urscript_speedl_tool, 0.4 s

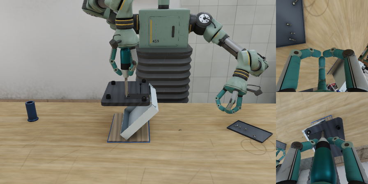R -42 237 805, 2 100 3, -63 -1 78, 23, tips 0 -19 146, 21 11 147, -11 9 146. L 353 433 857, -42 82 -39, -14 -49 -86, 7, tips 0 11 133, 10 -6 133, -10 -6 132. Base. Camera 515, 0 37 93, 100 1 0

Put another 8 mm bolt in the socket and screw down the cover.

speedl(in_tool([0.000, 0.000, 0.000, 0.00, 0.00, 0.00]), a=5) # right
rq_move(241) # right
set_thumb([0.000, 0.000, 0.000]) # right
set_index([0.000, 0.000, 0.000]) # right
set_middle([0.000, 0.000, 0.000]) # right
speedl(in_tool([0.053, -0.003, -0.005, 0.24, 0.24, -0.61]), a=5) # left
rq_move(240) # left
set_thumb([0.000, 0.004, 0.000]) # left
set_index([0.000, 0.000, 0.000]) # left
set_middle([0.000, 0.000, 0.000]) # left
set_base([0.000, 0.000, 0.000])
